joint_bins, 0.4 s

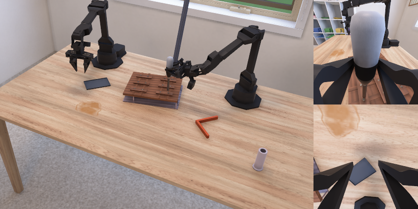R joints 11 8 93 0 79 0, 447 -395 156, 0 0 -100, 19 -98 0, 48. L joints 38 0 120 93 51 62, 304 76 222, -4 -96 -28, -100 5 -3, 36. Camera 1721 614 1085, -74 -31 -59, -42 91 4

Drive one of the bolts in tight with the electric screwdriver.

128 128 128 128 128 128 185 125 130 132 130 132 121 102
